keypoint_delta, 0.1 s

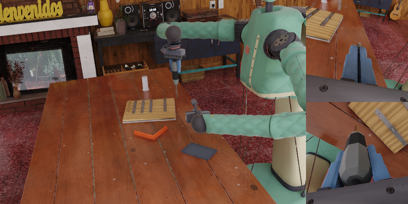R 78 614 1879, 0 100 0, -83 0 56, 34. L 154 752 1602, -2 17 99, 100 1 1, 2. Camera 1659, -3 39 92, 100 8 0

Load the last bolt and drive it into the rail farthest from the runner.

R515487456473500517528500479 L501502502495494501504495501
